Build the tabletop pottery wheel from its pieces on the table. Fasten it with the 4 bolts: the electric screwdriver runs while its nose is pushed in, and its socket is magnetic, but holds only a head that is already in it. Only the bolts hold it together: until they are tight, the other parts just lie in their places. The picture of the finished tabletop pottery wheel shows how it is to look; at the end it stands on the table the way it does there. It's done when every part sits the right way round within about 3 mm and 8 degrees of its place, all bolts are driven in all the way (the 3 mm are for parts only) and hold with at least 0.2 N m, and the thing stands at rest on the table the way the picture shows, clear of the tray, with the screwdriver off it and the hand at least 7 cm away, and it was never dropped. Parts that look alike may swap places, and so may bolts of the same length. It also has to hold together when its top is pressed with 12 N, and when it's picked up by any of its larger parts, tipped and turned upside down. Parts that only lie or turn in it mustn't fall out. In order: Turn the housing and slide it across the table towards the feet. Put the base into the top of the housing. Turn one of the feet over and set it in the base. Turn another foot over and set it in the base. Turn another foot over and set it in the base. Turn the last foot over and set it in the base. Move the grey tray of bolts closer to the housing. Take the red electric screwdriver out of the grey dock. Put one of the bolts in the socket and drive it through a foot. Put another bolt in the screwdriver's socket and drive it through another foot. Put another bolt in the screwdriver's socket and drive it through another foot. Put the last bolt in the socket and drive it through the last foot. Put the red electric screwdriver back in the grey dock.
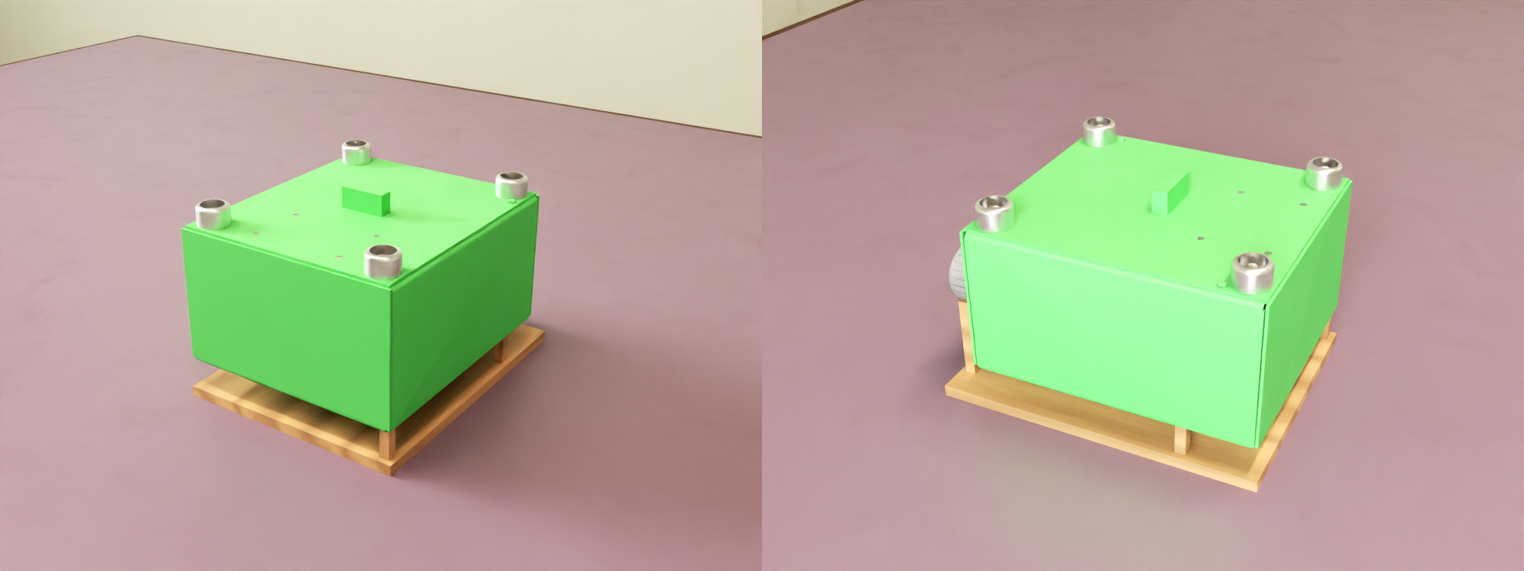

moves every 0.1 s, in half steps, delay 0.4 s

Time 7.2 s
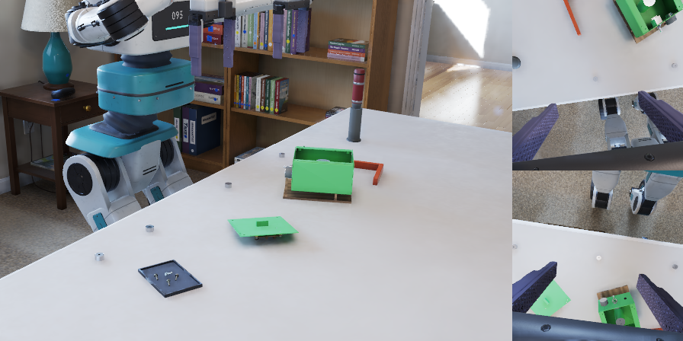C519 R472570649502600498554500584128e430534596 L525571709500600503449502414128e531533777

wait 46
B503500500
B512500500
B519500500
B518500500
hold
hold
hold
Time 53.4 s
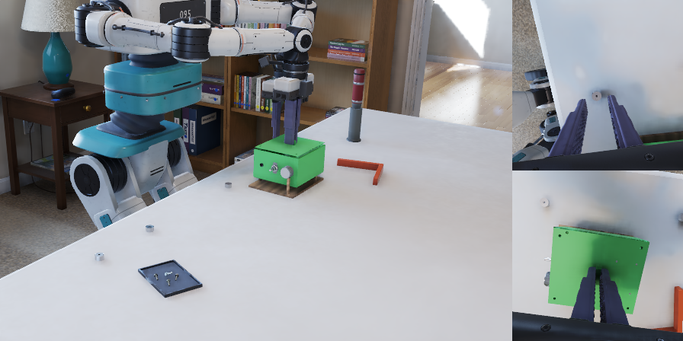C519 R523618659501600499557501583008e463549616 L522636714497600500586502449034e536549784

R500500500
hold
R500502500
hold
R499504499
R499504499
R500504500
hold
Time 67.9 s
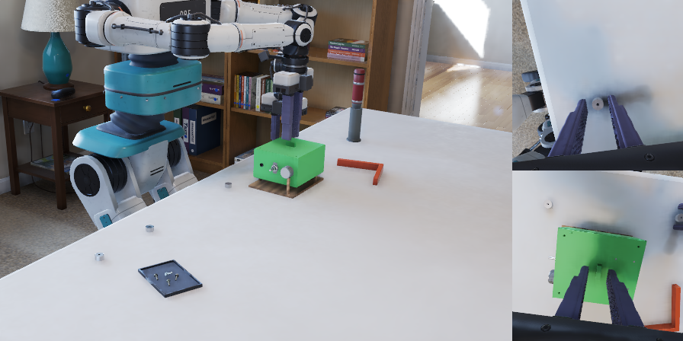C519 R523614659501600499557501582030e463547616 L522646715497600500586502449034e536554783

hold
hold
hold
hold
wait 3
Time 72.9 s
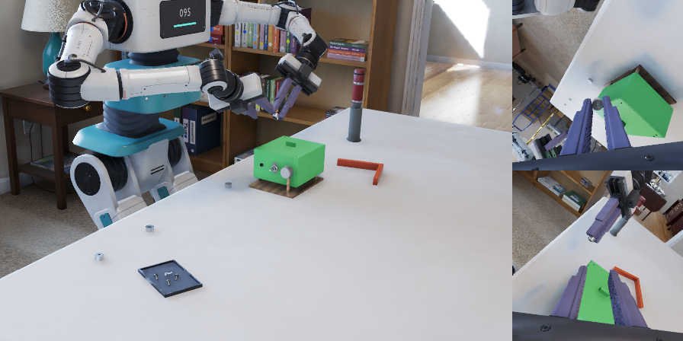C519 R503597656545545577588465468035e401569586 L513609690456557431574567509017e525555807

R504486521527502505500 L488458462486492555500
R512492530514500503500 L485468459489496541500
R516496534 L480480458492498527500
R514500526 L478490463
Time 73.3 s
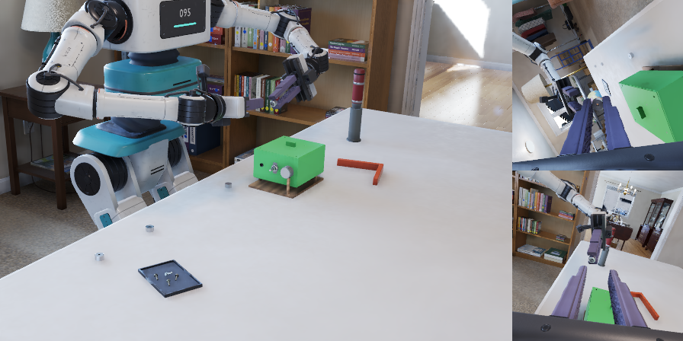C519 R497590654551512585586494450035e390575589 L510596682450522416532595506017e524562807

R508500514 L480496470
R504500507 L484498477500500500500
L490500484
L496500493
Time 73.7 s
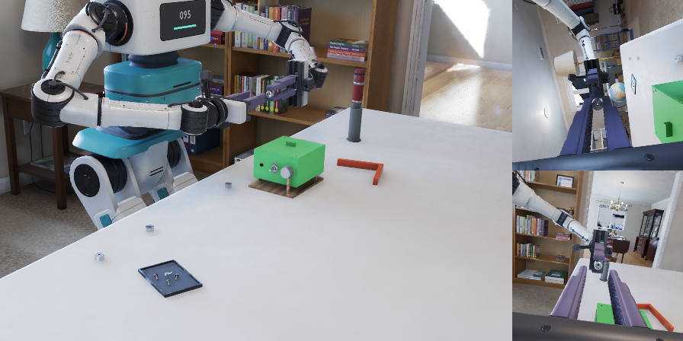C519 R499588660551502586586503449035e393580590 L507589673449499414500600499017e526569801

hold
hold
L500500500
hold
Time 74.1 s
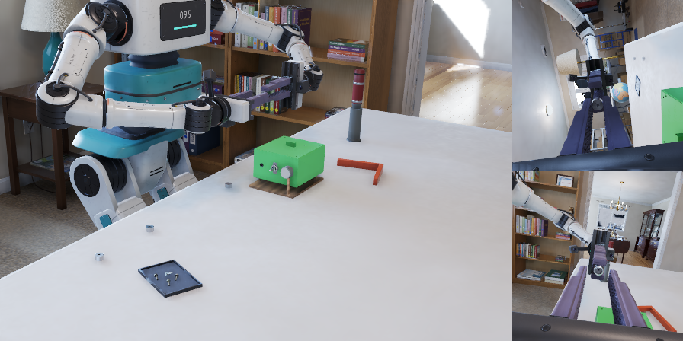C519 R500588662551502586586503449035e394580590 L504588667450498414498600498017e528571797

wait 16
R500500500500500500494
R501500501
R504502504
R505502509500500500504
R508500512
R510498513
R510500513
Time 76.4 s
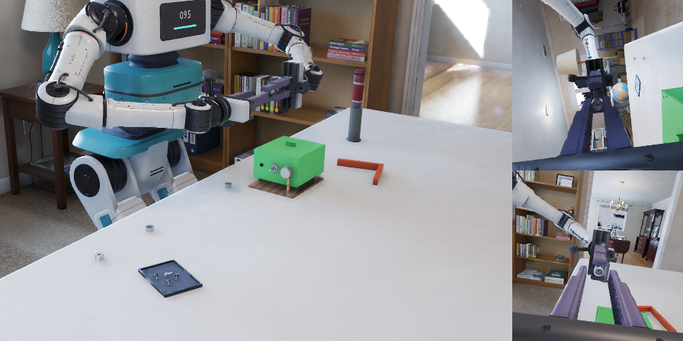C519 R501588662551502586586503449035e394580590 L504588667450498414498600498017e527571797

R508502512
R504502507
R503500503
hold
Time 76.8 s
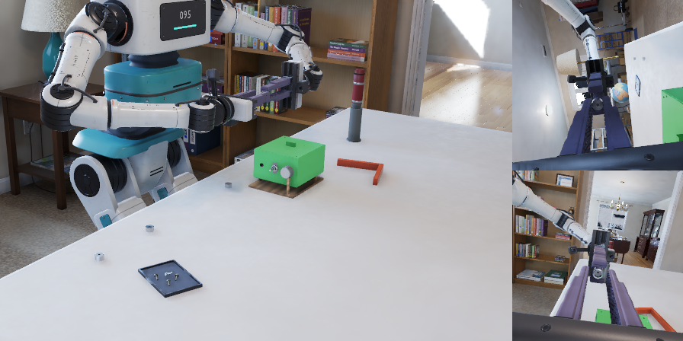C519 R503588665551502586586503449029e396581590 L504588667450498414498600498017e528571797

hold
R500500500500502500472
hold
hold
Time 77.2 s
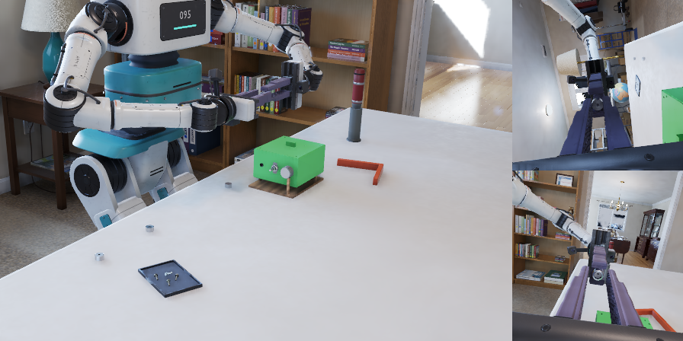C519 R504589666551502586586503449029e398582591 L504588667450498414498600498017e527571797

hold
hold
hold
hold
hold
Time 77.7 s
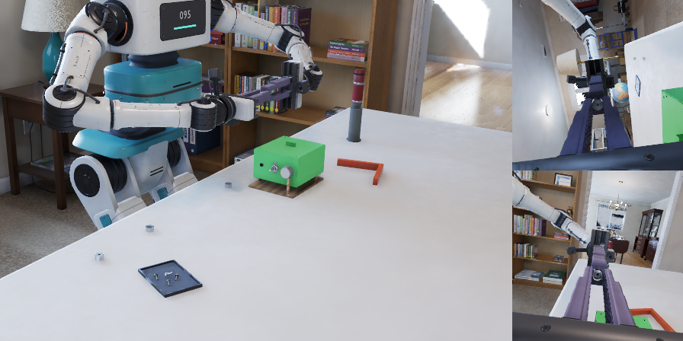C519 R504589666552502586586503448017e398582591 L504588667450498414498600498017e528571797

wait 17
L500500500500500500514
L500500500500500500513
hold
hold
hold
hold
hold
R500504500497500503500 L503500503
R501508499490500507500 L505500509
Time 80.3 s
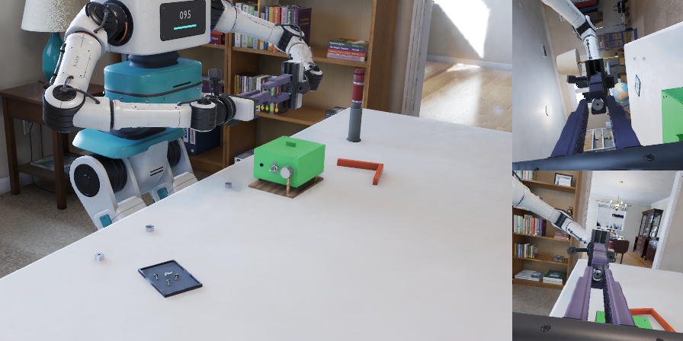C519 R503589666551502586586503448017e398582591 L504588667450498414498600498030e528571797

R502514496478498512500 L510500516
R502522493468498519500 L514500523
R500526489460500524500 L519502532
R500530483453500529500 L522502537
R500534483447500531500 L520500536
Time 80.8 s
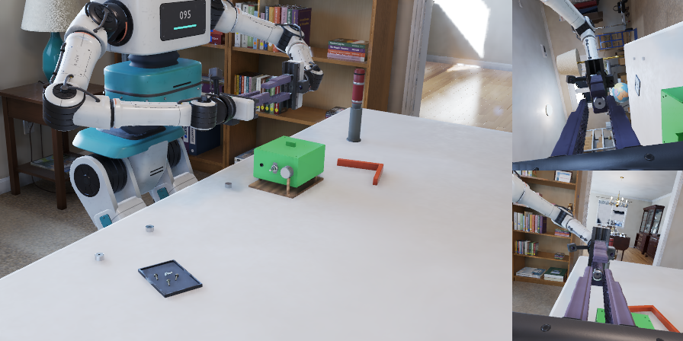C519 R504589666551506586586503448017e398580590 L504588668450498414498600498030e527571797

R500536483447500531500e561416492 L519500532
R499536479447500531500 L514500523e494488514
R498536474447500531500 L508498514
R496534473447502531500 L504498507
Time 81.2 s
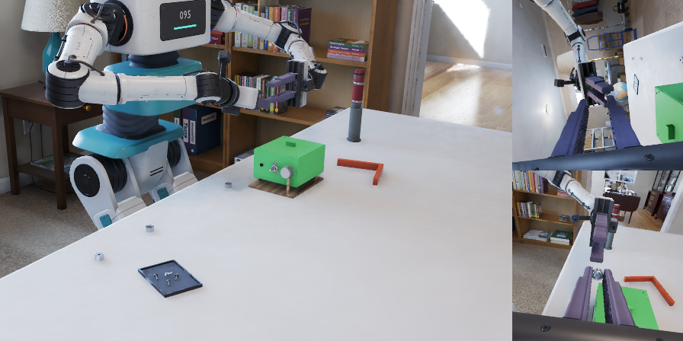C519 R504595664547539579585503448017e403566585 L508588674450498414498600498030e525569802

R495532474447502531500
R496526473447502531500
R495524474448500530500 L500500500
R495524480456500526500
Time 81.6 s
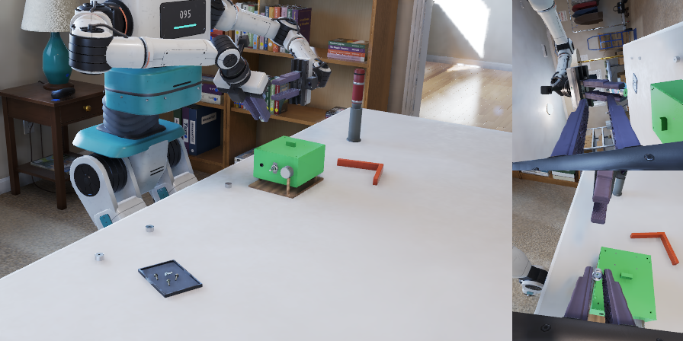C519 R504604660530580552585502447017e422545586 L511588680450498414499600498030e524567805

R496524484466500522500
R499522487476500515500
R499518493486500508500
R497510497493500504500
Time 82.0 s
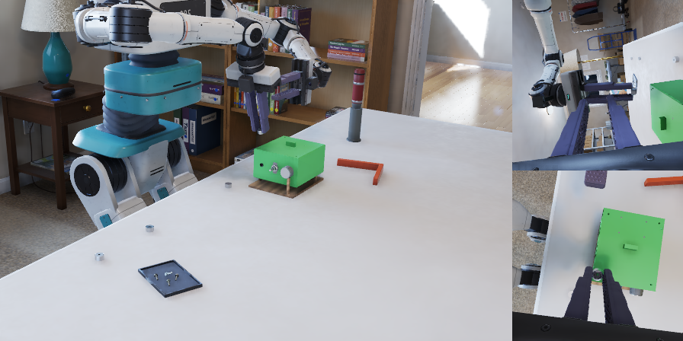C519 R503610655509598516584501446017e441535596 L511588680450498414498600498030e524567805

hold
hold
hold
hold
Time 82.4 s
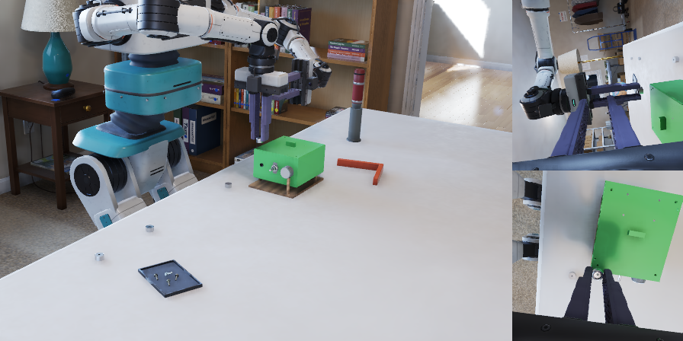C519 R503614652499600500584501445017e448533601 L511588680450498414498600498030e524567805

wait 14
R501502501
hold
R503504503
R503506506
R504510507
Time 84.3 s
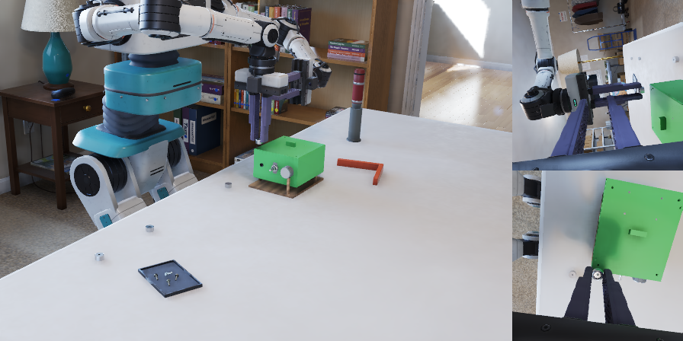C519 R503615652498600499584501445017e448533602 L511588680450498414498600498030e524567805

R506510506
R503508503
R501506501
R500506503
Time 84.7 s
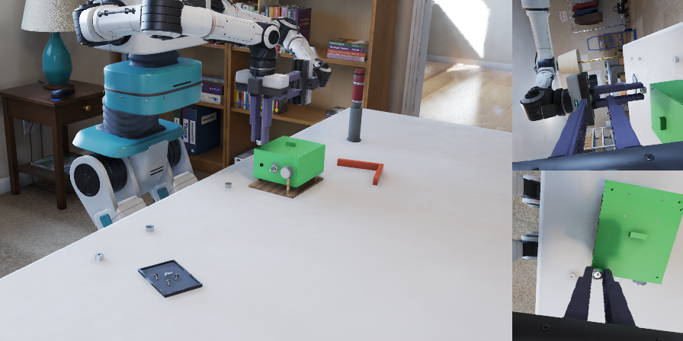C519 R503616654498600499584501445017e450534603 L511588680450498414498600498030e524567805

R501506501
R500506500500498500500
hold
R500502500
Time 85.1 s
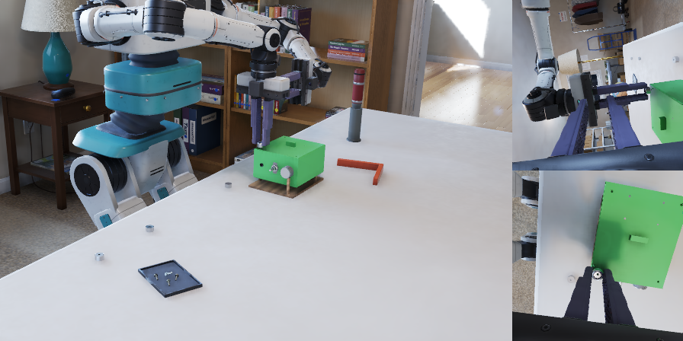C519 R504618654498600499584501445017e451535603 L511588680450498414498600498030e524567805

R500502500
hold
R497502500
hold
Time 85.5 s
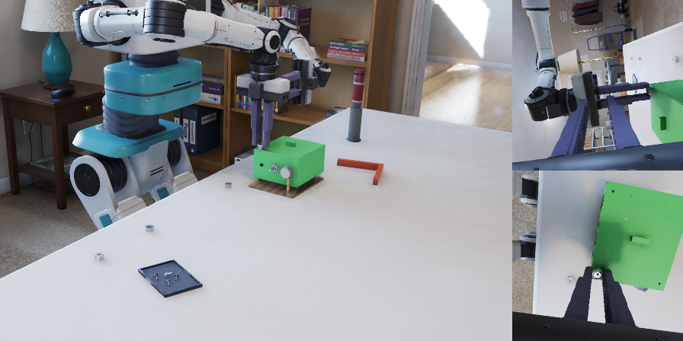C519 R504619654498600499584501446017e451536603 L511588680450498414498600498030e524567805

hold
R500502500
hold
hold
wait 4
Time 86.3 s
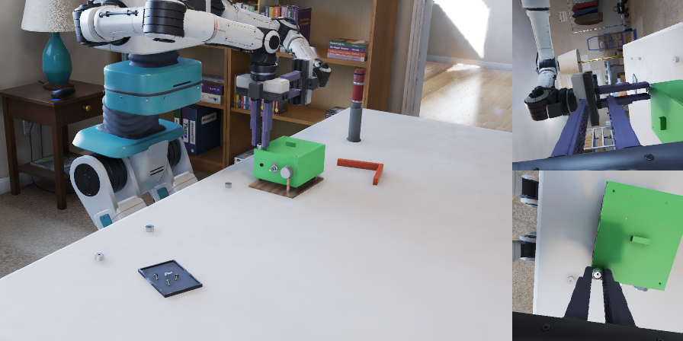C519 R503619654498600499584501446017e451536603 L511588680450498414498600498030e524567805

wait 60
R500502500500500500514
R500502500500500500513
hold
hold
hold
R500496500
R500490500500500500504
R493484496
R482478492
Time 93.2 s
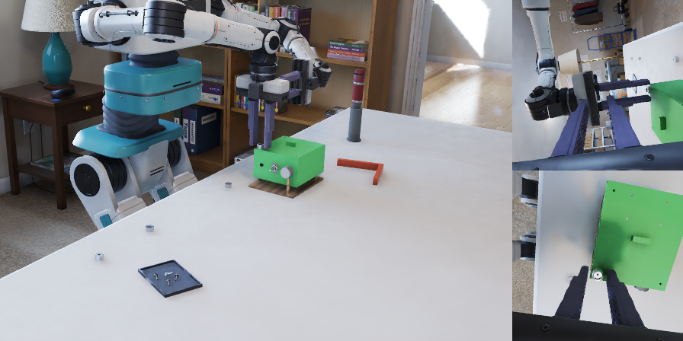C519 R503619654498600499584501446030e451536603 L511588680450498414498600498030e524567805

R466478491 L500500500
R451486486
R438498482
R433510481
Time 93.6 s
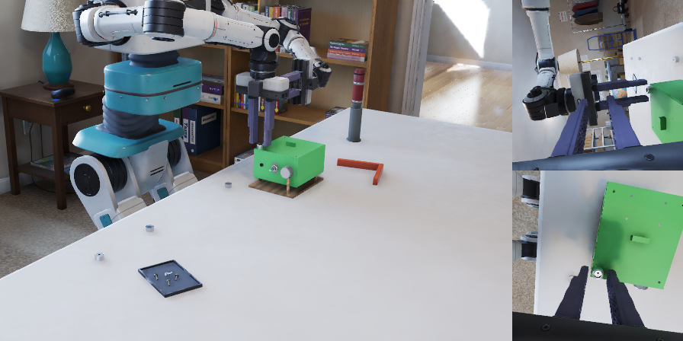C519 R502616654498600499584501446030e449534602 L511588680450498414498600498030e524567805

R442530486
R461552491
R478564494
R492568497e504528499
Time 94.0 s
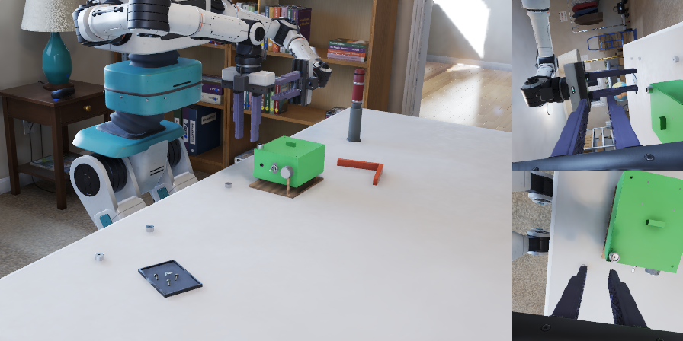C519 R491614650499600499584500446034e439533595 L511588680450498414498600498030e524567805

R499558499
R501538499
R501520499
hold
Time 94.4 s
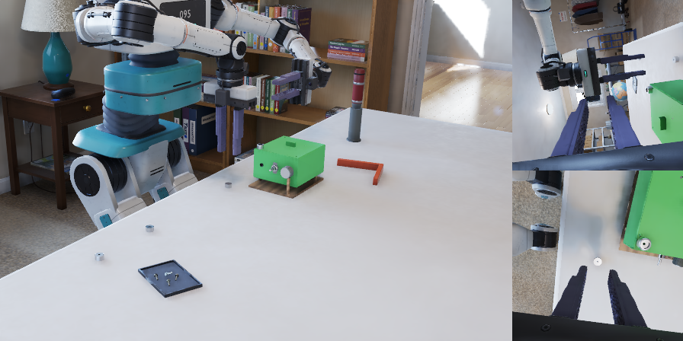C519 R483624648499600499584501446034e436538593 L511588680450498414498600498030e524567805

hold
hold
hold
hold
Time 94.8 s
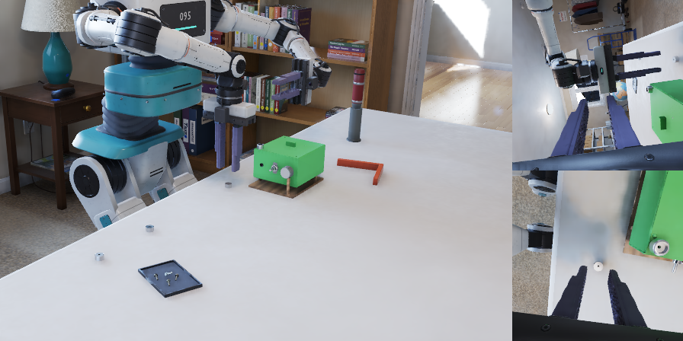C519 R483633648498600499584501446034e438542593 L512588680450498414499600498030e524567806

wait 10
R500502500
R500508500
R500516500
R501524499
R501532499
R499534499
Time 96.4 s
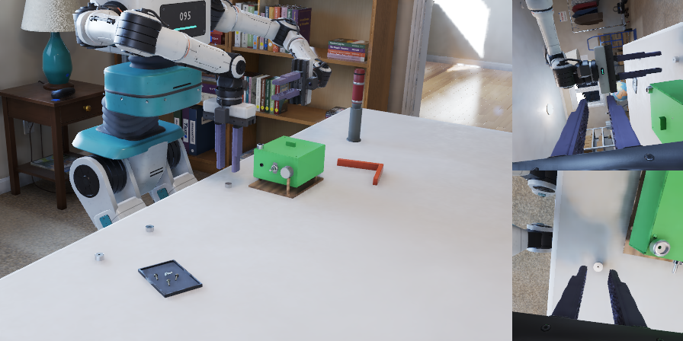C519 R483634648498600499584501446034e438542593 L511588680450498414498600498030e524568806

R499532499
R500522500
R500512500
hold
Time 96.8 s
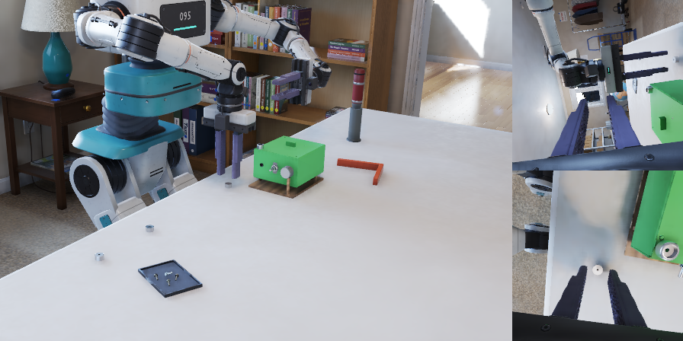C519 R483640648498600499584501446034e439546594 L511588680450498414498600498030e524568806

hold
R500500500500500500466
hold
hold
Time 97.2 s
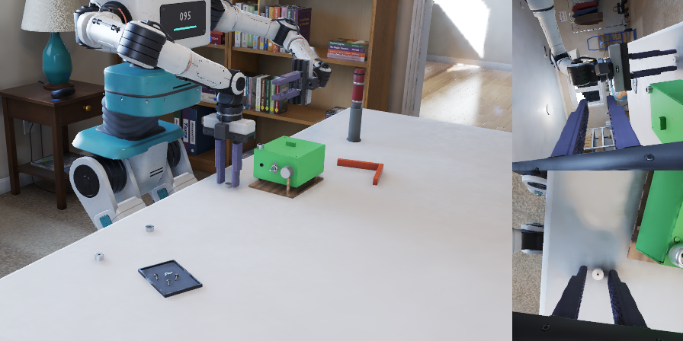C519 R483644648498600499584501446034e439548594 L511588680450498414498600498030e524568806

hold
hold
hold
hold
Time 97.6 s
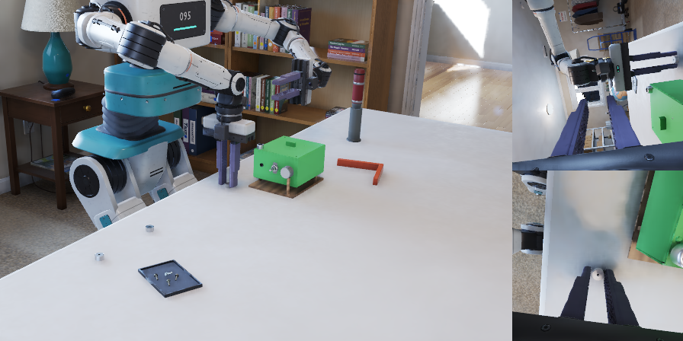C519 R483644648498600499584501446017e439548594 L511588680450498414498600498030e524568806

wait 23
R500496500 L500500500500500500504
R500486500 L497500497
R500472500 L496498493
R500452497 L490498484
R500434497 L485498476
R500420500e486454497 L481498471
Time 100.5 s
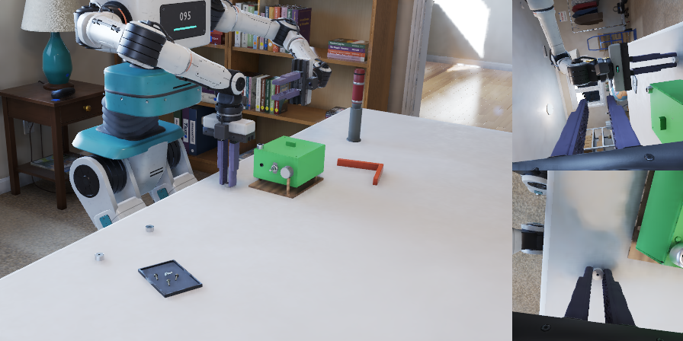C519 R483643648498600499584501446017e439548594 L511588680450498414498600498030e524568806

R501410501503500500500 L481498471
R504410502506500497500 L488500478
R506420503511500495500 L492502488
R510438510522500488500 L496502496
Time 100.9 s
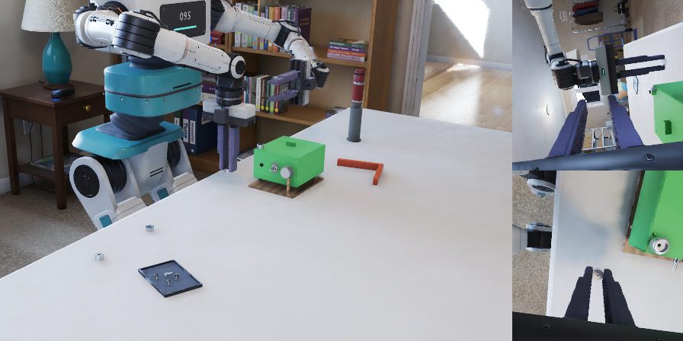C519 R483629648499600499584500446017e436540593 L508587675449498414498600498034e525569803

R514456514534500481500
R518470519543500476500e416530467
R521474519549500473500
R522476518552500470500
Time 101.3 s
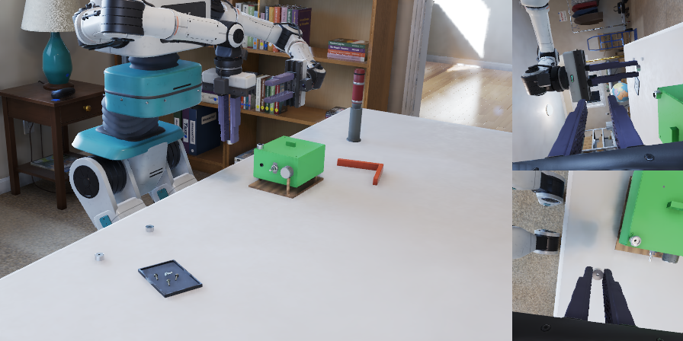C519 R484611649505600508584501446017e427534589 L506588672449498414498600498034e526571801

R521476516550500469500
R521474516550502469500
R521472516552500470500
R521472513552500470500
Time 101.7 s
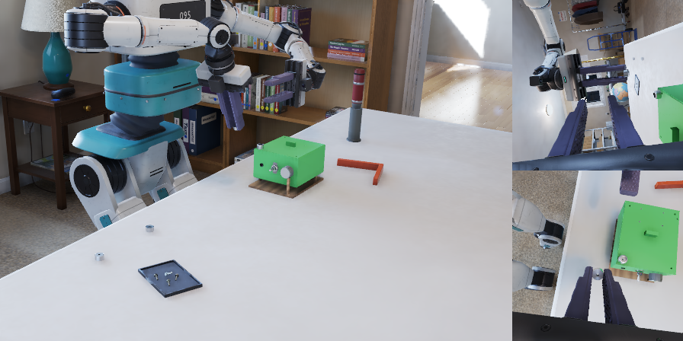C519 R488605652521590538585503447017e413540584 L506588672450498414498600498034e526570800

R521470513550500469500
R520468512550500469500
R517466512549500470500
R518468513543500473500
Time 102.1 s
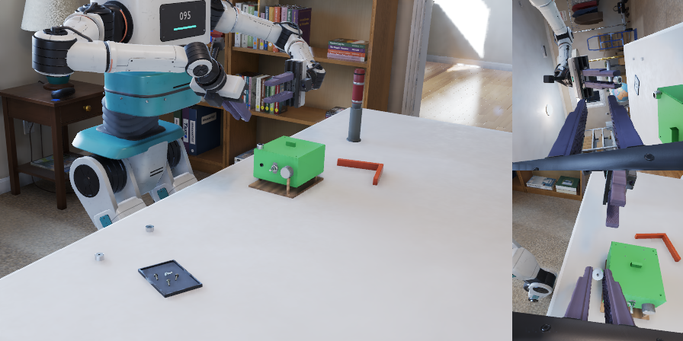C519 R492599655539562568585503448017e397551583 L506588672450498414498600498034e526570800

R519472517536500477500e512550510
R521480525526500484500
R523488530517500489500
R520494533
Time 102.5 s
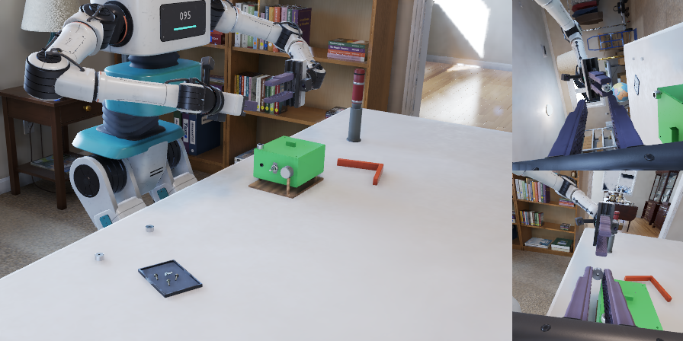C519 R496592657549523584586503449017e392564585 L506588672450498414498600498034e526570800

R516498532
R511500523
R508500514
hold
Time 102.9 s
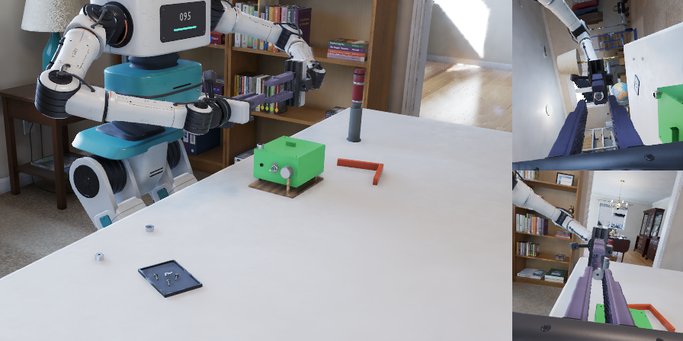C519 R501589662551502586586503449017e396574587 L506588672450498414498600498034e526570801

hold
hold
hold
hold
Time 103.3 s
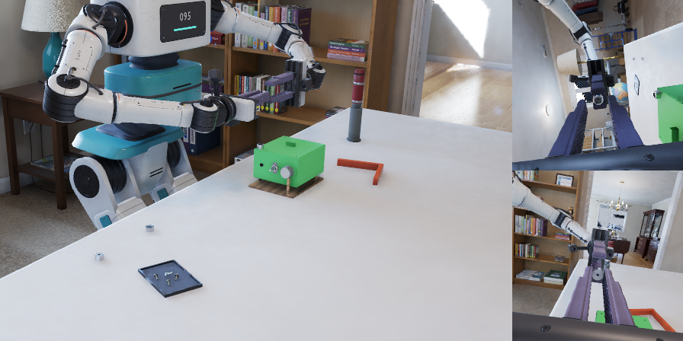C519 R504589667551502586586503449017e400576588 L506588672450498414498600498034e526570801

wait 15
L500500500499500501494
L499500499
L496502496
L493500490500500500504
L493500484
L492498483
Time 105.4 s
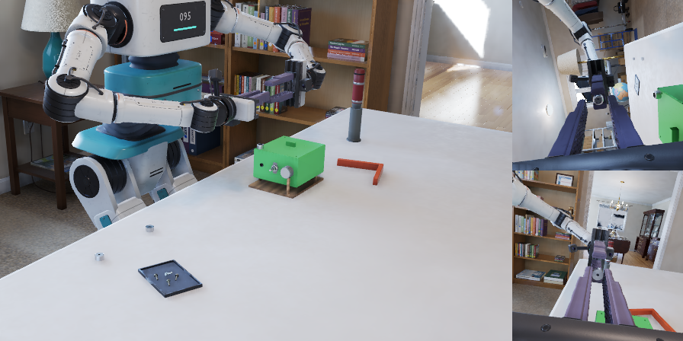C519 R503589666551502586586503449017e400576588 L506588672450497414498600498034e526571801

L492498486
L493500490
L494502494
L497500497
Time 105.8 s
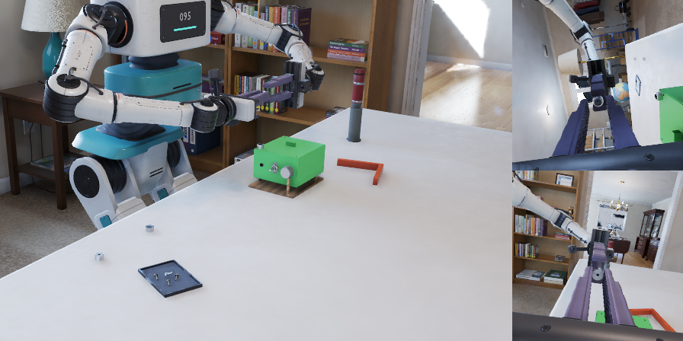C519 R503589666551502586586503449017e400576588 L505588670450497414498600498028e527572799

L499500499
hold
L500500500500500500472
hold
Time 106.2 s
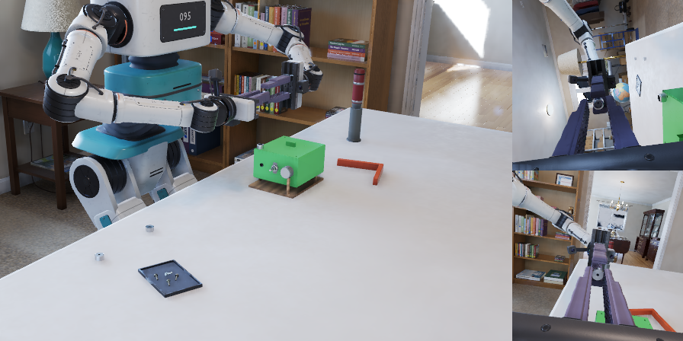C519 R503589666551502586586503449017e400576588 L504588667450497414498600498028e527572797

hold
hold
R500500500
hold
hold
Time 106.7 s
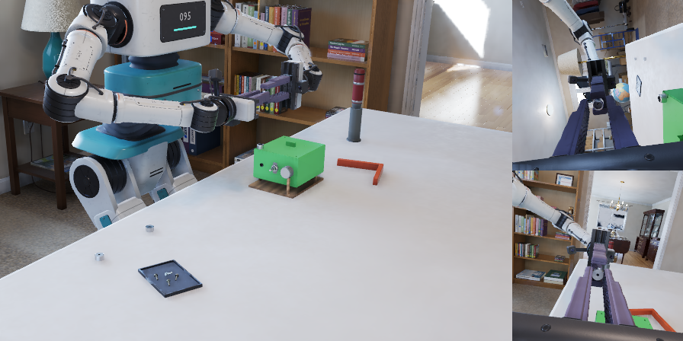C519 R503589666551502586586503449017e400576588 L503588667450497414498600498017e527572797

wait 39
R500500500500500500514
R500500500500500500513
hold
hold
L500502500501500499500
R497500494 L501506501507500496500
R492500488 L501510501514500492500
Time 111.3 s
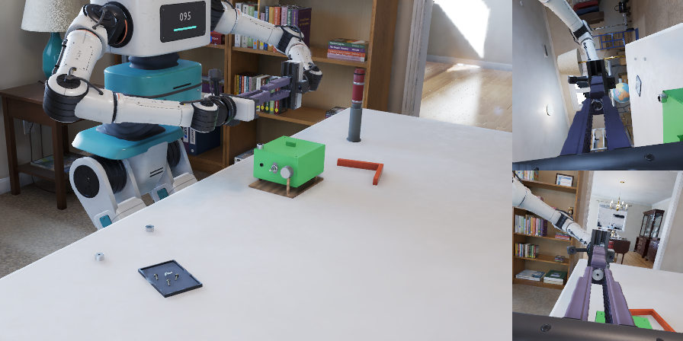C519 R504589666551502586586503449030e400576588 L503588667450497414498600498017e527572797

R486502477 L506518503524500485500
R482504470 L511524506533500480500
R478504463 L514530512544500474500
R474504456499500501504 L514534514552500470500e522394476
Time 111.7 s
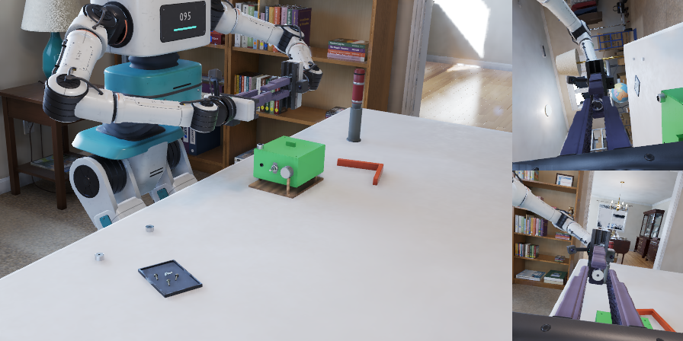C519 R503589666551502586586503449030e399575587 L504589667450501414500600501017e528570797

R469512447491500505500 L517534515553500469500
R460522441483500511500 L518534516553500469500e515388447
R455534438474500516500 L519536517553500469500
R451540434467500520500 L522532520552500467500
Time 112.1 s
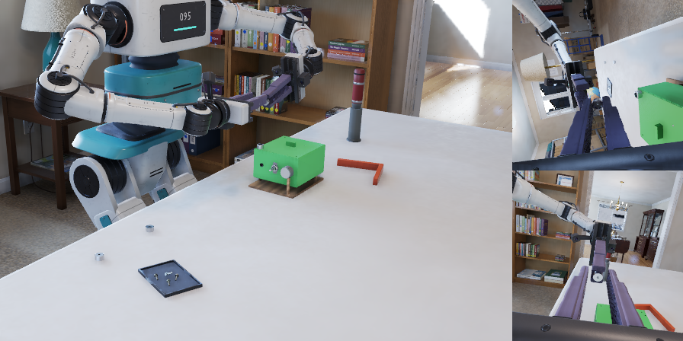C519 R499589660551502586586503449030e394574587 L505594668451528417514596524017e531558797

R447544427461500523500 L522530520552500467500
R442552422458498526500 L524530519553498469500e484404394
R445554419458498526500 L524530522553498469500
R447554418458500526500 L521528522550500469500
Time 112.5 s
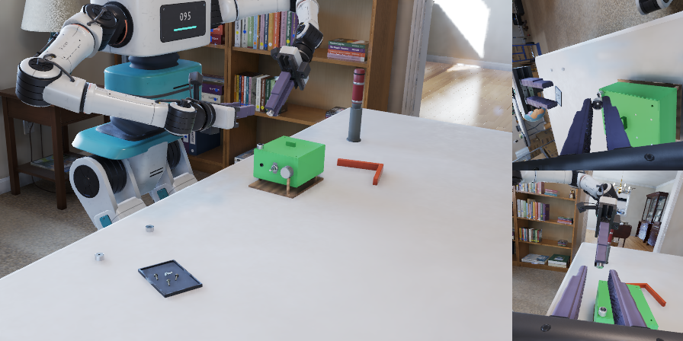C519 R491594647551517585585503448034e385566586 L509603672463568437534573559017e534534786

R447554418458500526500 L517524517542500474500
R447552418457500524500 L512522513532500481500
R447552418457500524500 L510520510520500486500
R445550419458498526500 L504516507512500492500e495504474
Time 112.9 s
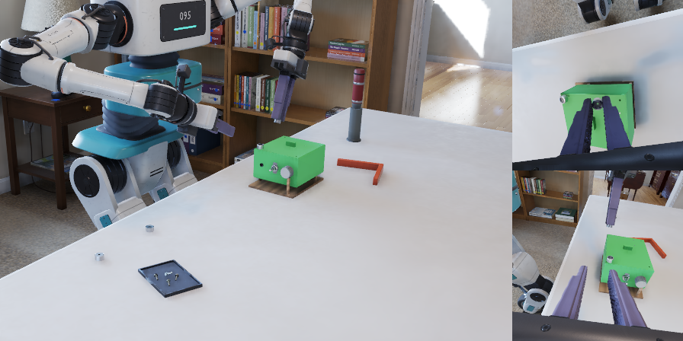C519 R477606628543554572585503447034e375556587 L515611677486596474549529582017e530511758

R444546418458500526500 L501508504
R443544419458500526500
R440542419458500526500
R440540419460500524500
